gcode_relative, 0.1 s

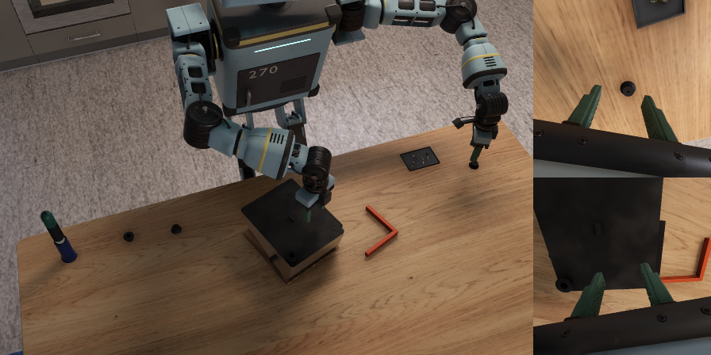R 543 -46 957, 0 0 -100, -49 87 0, 50. L 420 563 857, -1 0 -100, -87 50 1, 56. Base. Camera 1402 -428 2300, -59 17 -79, 31 95 -2

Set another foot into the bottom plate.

T2 G91 G1 X-1.6 Y5.8 Z-6.3
